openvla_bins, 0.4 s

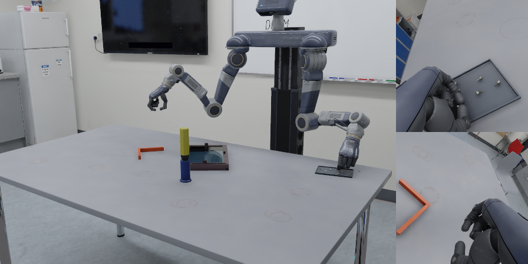R -211 -108 2147, 3 97 25, -95 10 -30, 8, tips 17 30 107, 18 63 108, 7 43 74, -10 40 66, -21 39 60. L 602 161 1746, -18 92 34, 41 -25 88, 0, tips 17 -37 106, 19 -54 108, 7 -44 67, -10 -41 59, -21 -41 53. Base. Camera 602, -2 -97 -24

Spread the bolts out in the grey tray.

128 128 128 128 128 128 22 128 128 128 128 128 128 128 128 128 128 128 128 128 128 128 121 127 130 156 113 188 1 128 128 128 128 128 128 128 127 127 128 128 128 128 128 128 128 128 128
